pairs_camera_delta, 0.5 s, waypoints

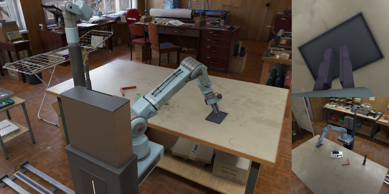R 445 92 1469, 37 93 -7, -80 28 -53, 11. Base. Camera 1543, -2 -90 -44

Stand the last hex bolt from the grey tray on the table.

position x=-3 y=+1 z=+1 rotation rx=-3.7 ry=-15.6 rz=-11.9 grip=+1
